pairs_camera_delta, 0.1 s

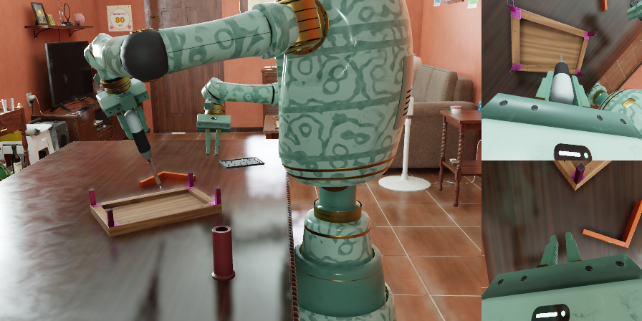R -94 -30 1628, -4 98 -20, -100 -5 -7, 16. L -262 -76 1242, 23 80 55, 83 -45 31, 32. Base. Camera 483, -3 -97 -26

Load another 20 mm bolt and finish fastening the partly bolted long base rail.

R: position x=+23 y=-6 z=+44 rotation rx=+4.7 ry=-5.6 rz=-1.3 grip=-5 | L: position x=-5 y=+1 z=-13 rotation rx=-2.8 ry=+6.0 rz=+5.8 grip=-10 | base forward=+0 left=+0 turn_left=+0.0
